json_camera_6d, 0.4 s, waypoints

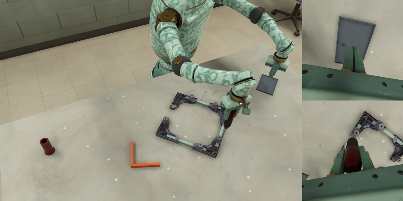R 342 65 1111, 0 65 76, -93 27 -24, 32. L 694 -144 1486, 0 66 75, 86 39 -34, 2. Base. Camera 1086, 0 -66 -75
{"right": {"position": [0.342, 0.065, 1.111], "rotation": [0.360, 0.708, -0.608, -0.933, 0.270, -0.238], "gripper": 0.032}, "left": {"position": [0.694, -0.144, 1.486], "rotation": [0.516, -0.644, 0.565, 0.856, 0.392, -0.336], "gripper": 0.002}, "base": [0.000, 0.000, 0.000]}

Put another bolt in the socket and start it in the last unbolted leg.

{"right": {"position": [0.341, 0.069, 1.117], "rotation": [0.360, 0.707, -0.608, -0.933, 0.270, -0.238], "gripper": 0.000}, "left": {"position": [0.694, -0.144, 1.486], "rotation": [0.516, -0.644, 0.565, 0.857, 0.393, -0.335], "gripper": 0.000}, "base": [0.000, 0.000, 0.000]}
